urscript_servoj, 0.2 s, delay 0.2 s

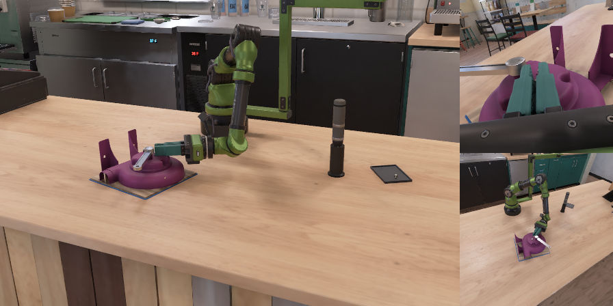R joints -43 56 -14 110 -113 96 -45, 442 12 83, 54 -84 1, -84 -54 0, 8. Camera 1647 825 614, -84 -41 -36, -43 90 -2
servoj([-0.7525, 0.9740, -0.2433, 1.9179, -1.9802, 1.6695, -0.7822])
rq_move(233)

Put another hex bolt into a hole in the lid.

servoj([-0.7549, 0.9724, -0.2432, 1.9196, -1.9792, 1.6712, -0.7834])
rq_move(219)
